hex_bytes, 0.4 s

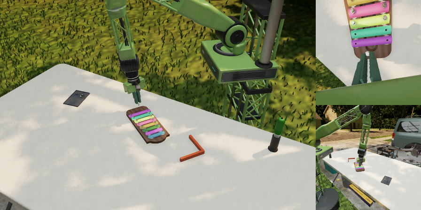R -99 1060 1465, 16 98 -14, -82 5 -57, 8. Base. Camera 1123, 1 59 81, 100 -1 0

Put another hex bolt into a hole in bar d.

9A87168C77CEA4E60FFFF800800800
